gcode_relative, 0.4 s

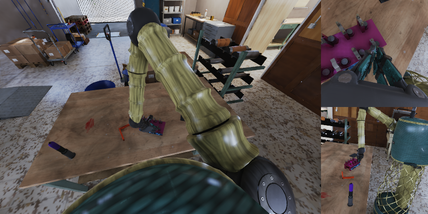R 549 -201 869, 2 -54 -84, -100 -6 2, 6. Base. Head -27 47. Camera 121 -37 1619, 61 -31 -73, -45 -89 0

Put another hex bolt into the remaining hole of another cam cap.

G91 G1 X0.6 Y-0.1 Z-0.4 A0.0 B0.0 C0.0 S12.0
